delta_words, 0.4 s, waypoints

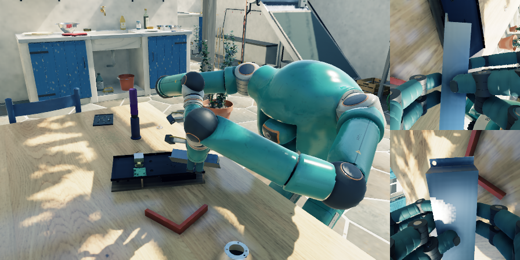R 2 412 788, 2 69 -72, 19 71 68, 38, tips 0 -28 145, 12 28 146, -12 28 146. L 12 411 768, -1 70 71, 18 -70 69, 24, tips 0 20 145, 12 -21 147, -12 -21 147. Base. Camera 590, 1 39 92, 100 -1 0

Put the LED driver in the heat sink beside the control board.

R up 1 tipaway 0 close 15t500528489i500477493m500477493 L right 0 open 14t500507500i500494500m500494500
